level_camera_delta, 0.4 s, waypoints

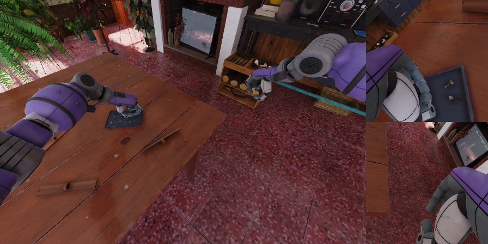R 257 346 412, 0 100 0, -29 0 96, 5, tips 17 33 107, 18 61 108, 7 44 74, -10 40 66. L -219 478 436, 7 100 4, -92 8 -39, 0, tips 18 -41 105, 19 -54 107, 7 -45 63, -10 -43 56. Base. Head -5 50. Camera 479, 0 77 64, 100 0 0

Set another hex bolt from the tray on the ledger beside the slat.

R500500500500501500499t500500500i500500500m500500500r500500499 L501487499500499499500t501497499i500503498m500500500r500501501 B500500500 E499500
